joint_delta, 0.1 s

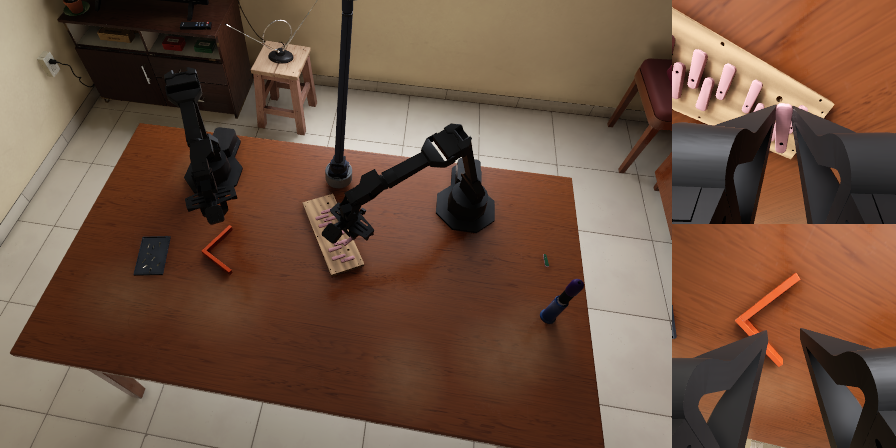R joints 27 -8 113 0 74 -3, 338 -331 152, 2 1 -100, -49 87 0, 27. L joints 57 21 87 0 72 -157, 306 97 92, 0 1 -100, 56 83 1, 12. Camera 1114 200 1395, -54 -10 -83, -18 98 -1

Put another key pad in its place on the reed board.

L559521470499507498490
